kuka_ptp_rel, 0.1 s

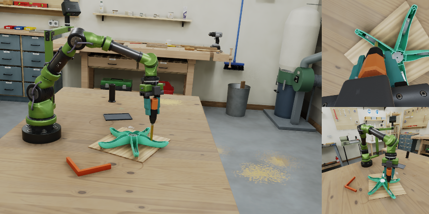R joints 20 33 29 81 -48 78 46, 500 -32 170, 10 -14 -98, -80 -59 0, 36. Camera 527 -1404 626, 1 95 -30, 100 2 7

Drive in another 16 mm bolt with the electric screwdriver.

PTP_REL {A1 0.00, A2 -0.17, A3 0.05, A4 -0.32, A5 -0.05, A6 0.55, A7 -0.37}
GRIP(25.8)
